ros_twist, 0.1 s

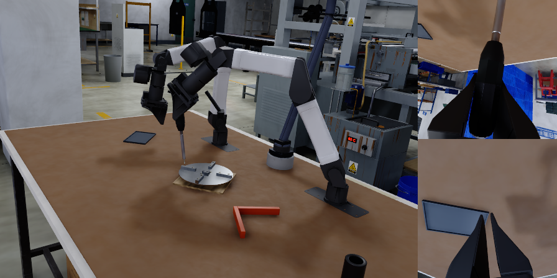R 294 -390 103, 12 -7 -99, 35 94 -3, 10. L 394 -112 206, 45 -53 -72, 77 64 1, 29. Camera 1032 922 531, -57 -76 -31, -81 58 6

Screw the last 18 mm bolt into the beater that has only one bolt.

right_twist: {linear: {x: 0.000, y: 0.000, z: 0.000}, angular: {x: 0.00, y: 0.00, z: 0.00}}
right_gripper: {position: 0.011}
left_twist: {linear: {x: 0.001, y: 0.000, z: -0.014}, angular: {x: 0.00, y: 0.00, z: 0.00}}
left_gripper: {position: 0.018}
